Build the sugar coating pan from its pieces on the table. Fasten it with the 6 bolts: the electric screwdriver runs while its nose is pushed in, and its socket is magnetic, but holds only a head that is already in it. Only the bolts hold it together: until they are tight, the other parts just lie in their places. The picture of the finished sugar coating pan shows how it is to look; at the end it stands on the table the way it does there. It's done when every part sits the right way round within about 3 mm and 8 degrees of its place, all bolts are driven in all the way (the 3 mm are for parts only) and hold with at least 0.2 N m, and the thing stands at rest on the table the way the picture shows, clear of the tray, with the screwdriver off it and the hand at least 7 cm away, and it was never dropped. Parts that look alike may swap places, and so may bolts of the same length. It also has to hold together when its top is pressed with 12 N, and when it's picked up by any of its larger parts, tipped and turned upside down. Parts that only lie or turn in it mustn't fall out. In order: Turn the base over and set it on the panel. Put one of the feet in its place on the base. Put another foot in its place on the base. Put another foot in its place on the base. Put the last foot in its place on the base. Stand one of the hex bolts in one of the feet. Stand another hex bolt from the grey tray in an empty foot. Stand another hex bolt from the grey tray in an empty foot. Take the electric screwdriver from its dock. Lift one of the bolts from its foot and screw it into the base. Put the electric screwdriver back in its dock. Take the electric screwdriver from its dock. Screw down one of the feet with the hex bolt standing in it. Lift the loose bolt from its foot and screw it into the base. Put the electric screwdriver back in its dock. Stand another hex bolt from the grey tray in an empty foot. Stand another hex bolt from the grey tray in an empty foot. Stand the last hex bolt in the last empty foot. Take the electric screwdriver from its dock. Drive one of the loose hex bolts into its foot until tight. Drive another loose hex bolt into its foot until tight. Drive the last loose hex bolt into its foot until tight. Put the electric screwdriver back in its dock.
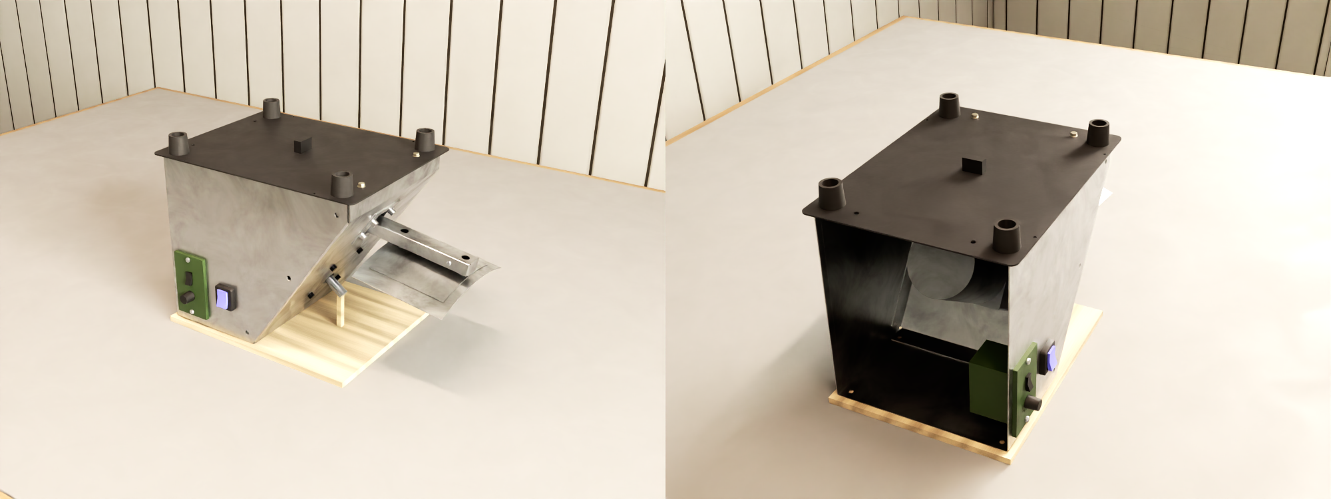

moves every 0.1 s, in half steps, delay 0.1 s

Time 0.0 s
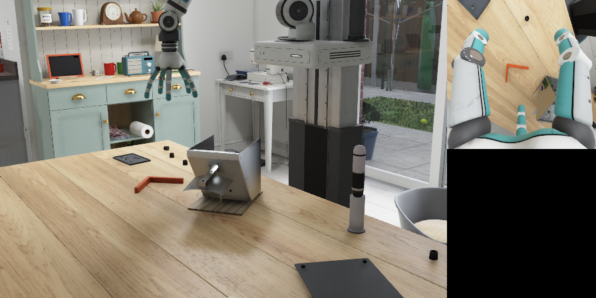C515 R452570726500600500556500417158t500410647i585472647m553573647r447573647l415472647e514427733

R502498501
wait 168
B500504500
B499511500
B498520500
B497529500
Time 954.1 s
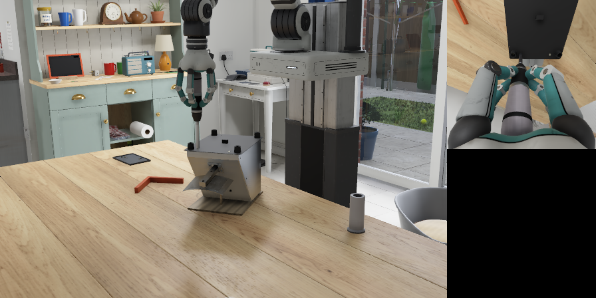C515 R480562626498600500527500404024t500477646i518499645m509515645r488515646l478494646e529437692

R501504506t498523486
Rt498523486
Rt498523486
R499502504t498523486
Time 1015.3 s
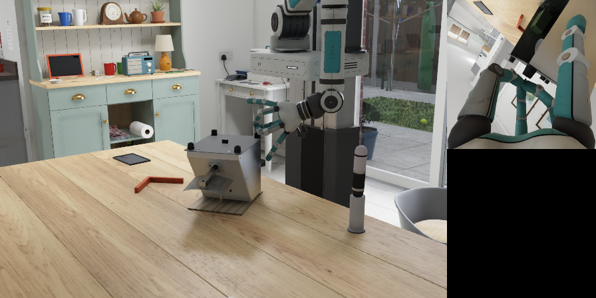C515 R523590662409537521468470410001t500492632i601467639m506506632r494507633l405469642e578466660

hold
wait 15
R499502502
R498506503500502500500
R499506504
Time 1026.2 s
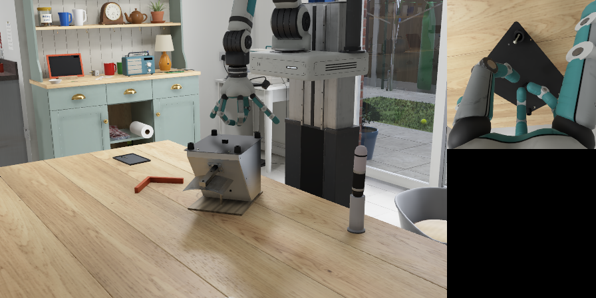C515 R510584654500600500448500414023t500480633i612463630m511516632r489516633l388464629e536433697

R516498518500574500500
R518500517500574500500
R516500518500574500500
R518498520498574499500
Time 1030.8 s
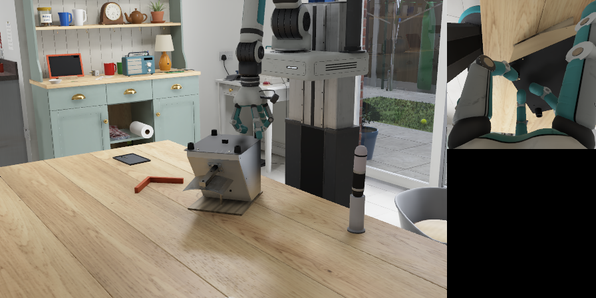C515 R520593663500600500401500514030t500477632i612463630m513518632r486518633l388464629e536435693

hold
R501498503
R501496503
R501492503
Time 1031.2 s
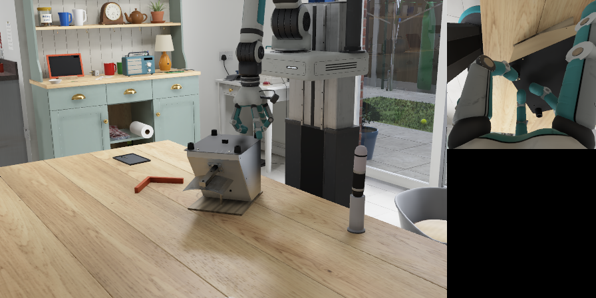C515 R520593663500600500401500514030t500477632i612463630m513518632r486518633l388464629e536435693

R501490503
R501492503
R501490503
R507478505
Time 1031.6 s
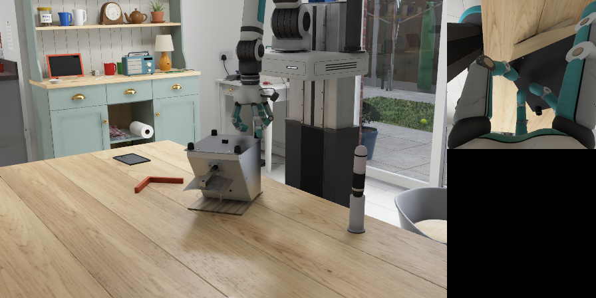C515 R520592663500600500401500514030t500477632i612463630m513518632r486518633l388464629e537434694

R515464506
R520460509
R520466509
R513478506
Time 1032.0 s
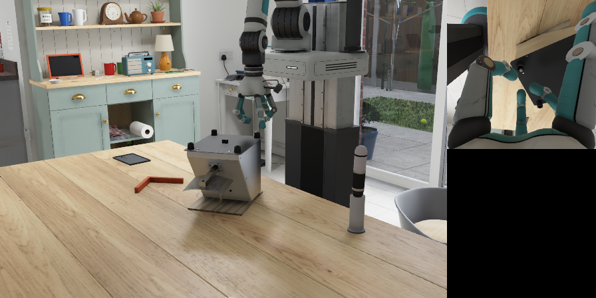C515 R523585664500600500401500514030t500477632i612463630m513518632r486518633l388464629e541430700

R506488502
R502494501
R501496503
hold
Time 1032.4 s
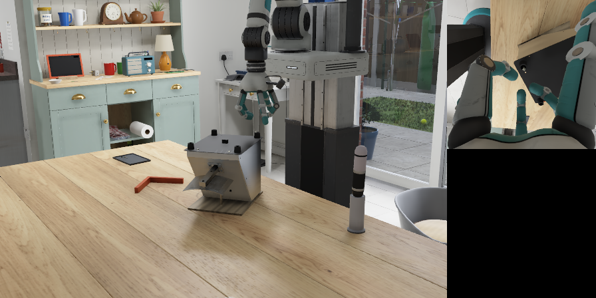C515 R524583664500600500401500514030t500477632i612463630m513518632r486518633l388464629e544428703

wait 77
R498498506t500502500m499499500r501499500
R484494516500496500500t500505500m498496500r503496500
R465492527500494500500t500505500
R446494540500492500500t500505500m497496500r503496500
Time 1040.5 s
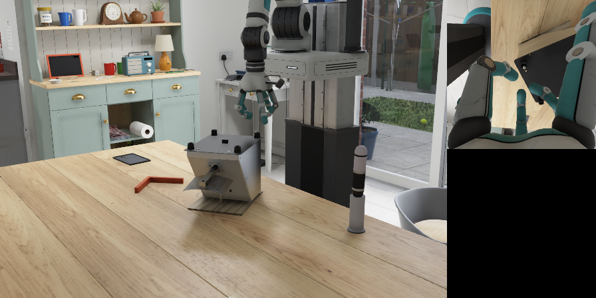C515 R523582665500600500401500513027t500479633i612463630m512518632r487517633l388464629e543428704

R431498552500488500500t500501499m499499499r501499499
R420500557500484500500t500504497i498501501m497496497r503496497l501500502
R417500557500484500500t500508495i495502504m495493495r505493495l503501503
R417502557501482503500t500510493i494502505m494492494r506492494l506502505
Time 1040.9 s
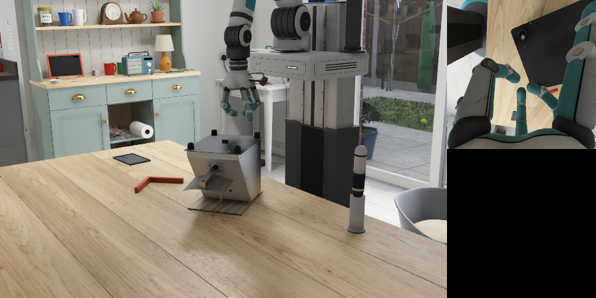C515 R509582675501600500400501504018t500483631i612463630m510514632r490514632l387464629e537427709

R416504559501480503500t500508495i494502505l506502505
R419504559502480501500t500495505i505499496m502504504r498504504l497499497
R419502559502480501500t500492507i506498495l495498496
R419502559502478501500
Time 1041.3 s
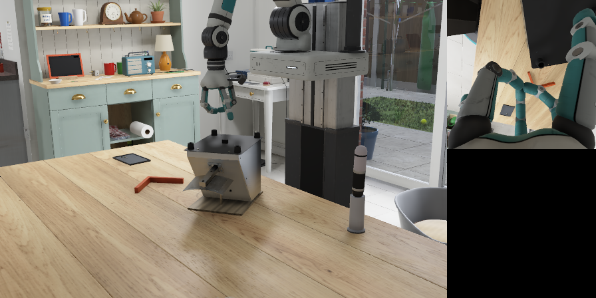C515 R491583687501600500400501490003t500492627i607465635m507508628r493507628l392465633e528429713

R421502560501476503500
R421504562501476503500
R424508565502476501500
R428520562502474501500
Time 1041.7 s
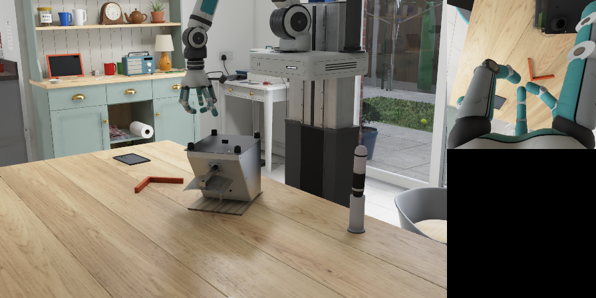C515 R474583699500600499404500474015t500484632i612463630m509513632r491512633l387463629e519432719

R431534562502474501500
R433540559502474501500
R435542557501474503500
R436542558501474503500
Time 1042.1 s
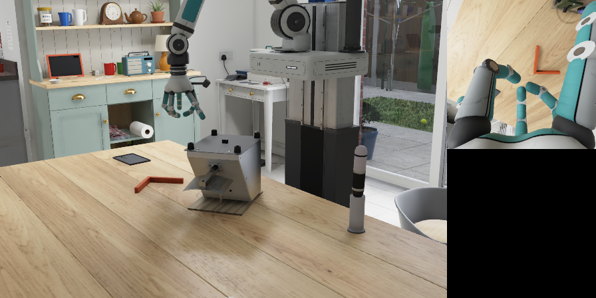C515 R459590712501600500410501456015t500484633i612463630m509513632r491513633l387463629e507438723

R436540558502474501500
R435540560502472501500
R436540563500474500500
R436538565500474500500
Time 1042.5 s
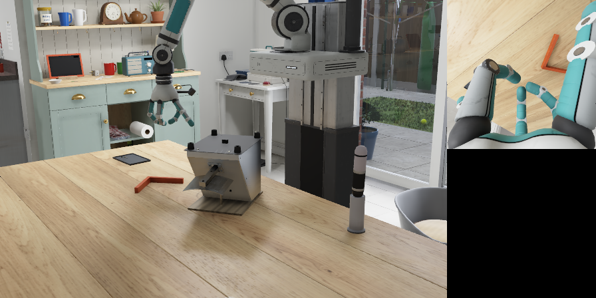C515 R442600726501600500423501436015t500484633i612463630m509513632r491513633l387463629e492451731

R439538565501474503500
R442538564501476503500
R443538565502476501500
R441536566502476501500
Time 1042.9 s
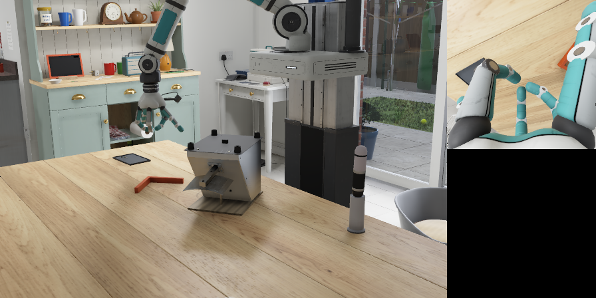C515 R430608739501600500435500424015t500484633i612463630m509513632r491513633l387463629e485460737

R441536566501478503500
R442538567499480502500
R445540567500480500500
R445540567502480501500
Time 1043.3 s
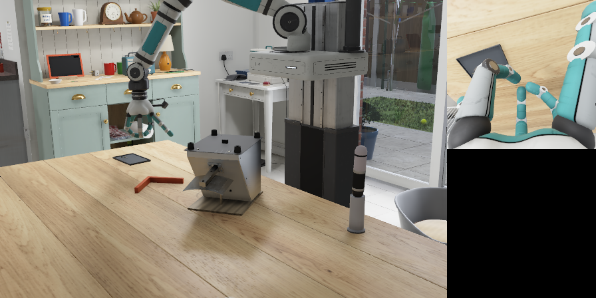C515 R417617753501600499448500414015t500484633i612463630m509513632r491513633l387463629e479473746

R445540567501480503500
R444542568501482503500
R442540567502484501500
R447538563502486501500
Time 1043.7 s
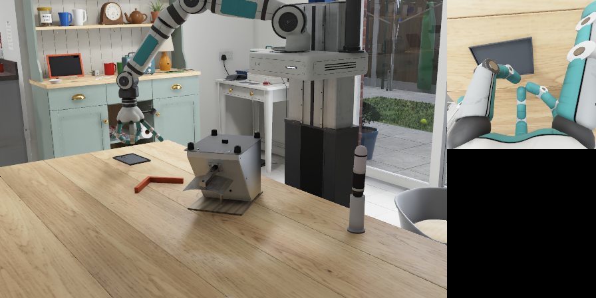C515 R404626768501600499462500408015t500484633i612463630m509513632r491513633l387463629e474491753

R453534555501488503500
R465530541501492503500
R478526526501496503500
R490518515
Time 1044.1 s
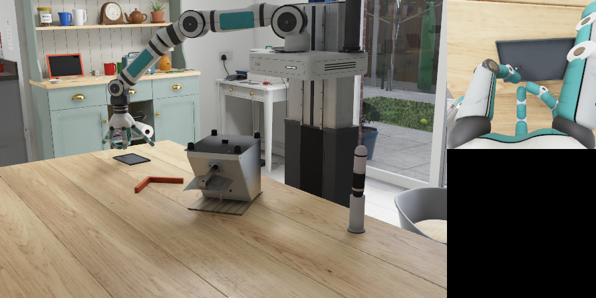C515 R394634780501600500470500405015t500484633i612463630m509513632r491513633l387463629e473512758

R495508507
R499502502
R502500501
R502498501
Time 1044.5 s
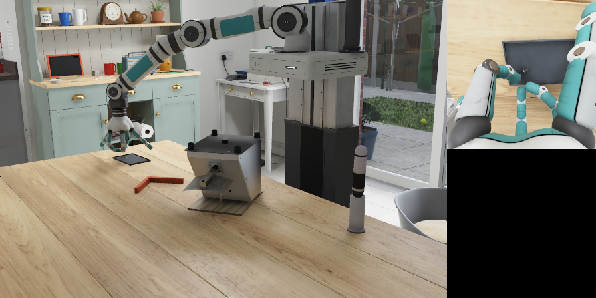C515 R392637782501600500471500404015t500484633i612463630m509513632r491513633l387463629e474519759

hold
hold
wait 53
R504502501500498500500
R512512501500494500500
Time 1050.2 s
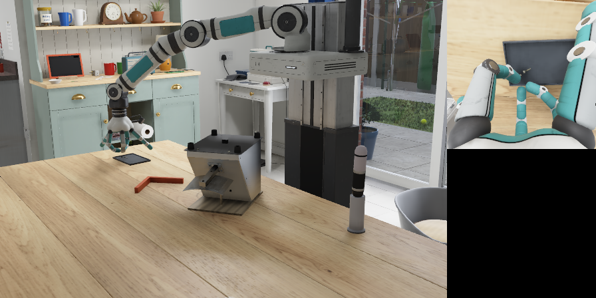C515 R392637782500600500471500404015t500484633i612463630m509513632r491513633l387463629e474519759

R514520500500494500500
R511518498502496501500
R508514498
R506512499
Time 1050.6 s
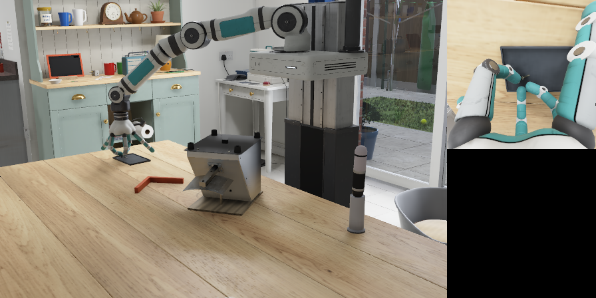C515 R394641782500600500474500403015t500484633i612463630m509513632r491513633l387463629e474520759

R504510501
R503508499
R503506499
hold
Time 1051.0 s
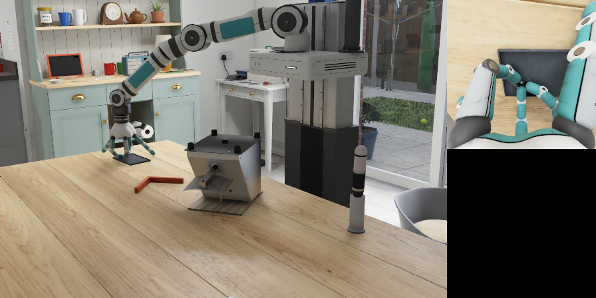C515 R394644782500600501474501403015t500484633i612463630m509513632r491513633l387463629e475523759

R503500499
hold
Rm501500500
hold
Rr499501500
Rm501500501
Rr499501501
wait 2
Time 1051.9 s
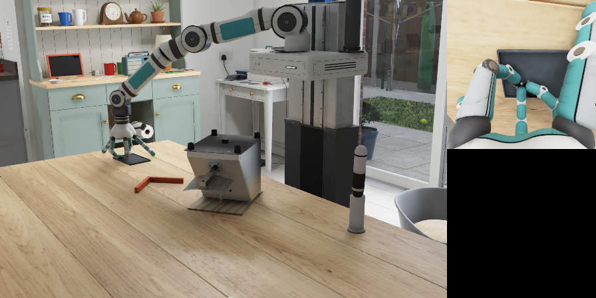C515 R394644782500600500474501403016t500484632i612463630m509513632r491513632l387463629e475523759

Rt500501501m500500501r500500501
Rt500504500m497497500r503497500
Rt500505500m497496500r503496500
Rt500505500m497496500r503496500
Rt500505500m497496500r503496500
Rt500505500m497496500r503496500
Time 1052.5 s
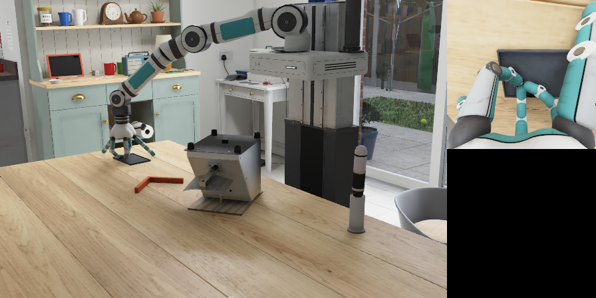C515 R394644782500600500474500403006t500490632i612463630m507509632r493509632l387463629e475523759

Rt500505500r503496500
Rt500499500m499501500r504495501
Rt500501499m498499499r501499499
Rt500503497i498501501m496498497r502498497l502501502
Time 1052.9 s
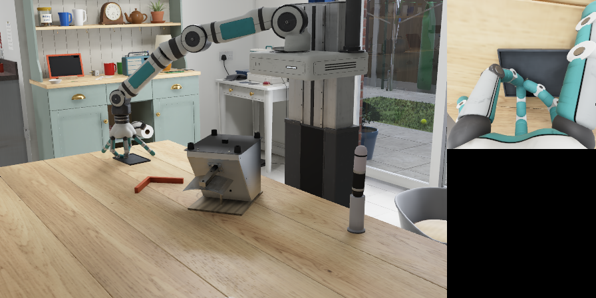C515 R394644782500600501474500403002t500491633i612463630m507508633r495506634l387463629e475523759

Ri495502504m497497497l505502504
Rt500504497i494502505m498497498l506502506
R504498501i494502505l506502505
R504492501i494502505m499497499l506502505
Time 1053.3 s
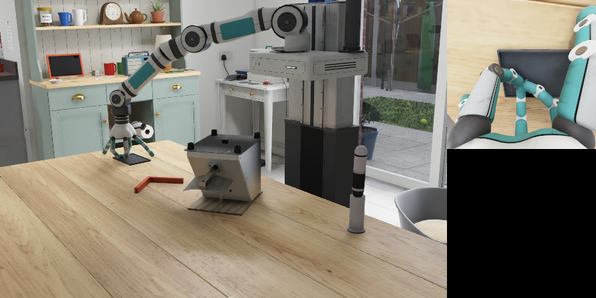C515 R394644782500600501474501403001t500492632i608465633m506508632r495506633l392465633e475523759

R503486499i494502505l506502505
R503480499i494502504l506502504
R503476499i494502504l503501502
R504476498l501500500
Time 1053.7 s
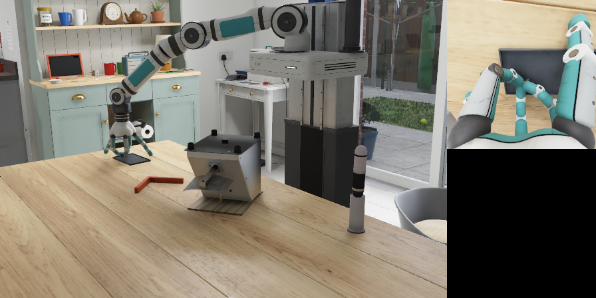C515 R394642783500600501474501403001t500492633i601468639m506508632r494506633l399467639e474520759

R504480498i496501502m500497499l502501501
Rl503501502
Rl504501503
Rl504501502
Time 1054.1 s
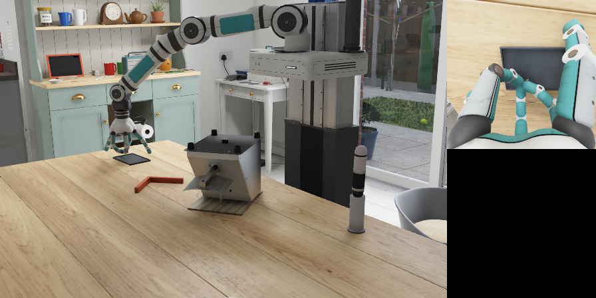C515 R395639782500600501474501403001t500492633i596469642m506507632r494506633l402468641e474516759

Rl502501501
hold
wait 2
Rl501500500
Rm500497499
